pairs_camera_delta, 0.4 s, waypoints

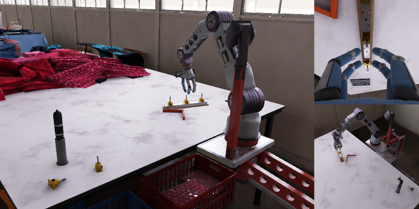R 211 -93 1878, 15 91 39, -36 -32 88, 27, tips 18 -21 147, 18 21 147, -18 21 146, -18 -21 147. Base. Camera 635, 2 -94 -33

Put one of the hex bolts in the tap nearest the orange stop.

position x=+0 y=-28 z=-10 rotation rx=-0.1 ry=+0.0 rz=-0.1 grip=-1 thumb thumb_x=+0 thumb_y=+0 thumb_z=+0 middle middle_x=+0 middle_y=+0 middle_z=+0 ring ring_x=+0 ring_y=+0 ring_z=+0 | base forward=+0 left=+0 turn_left=+0.0
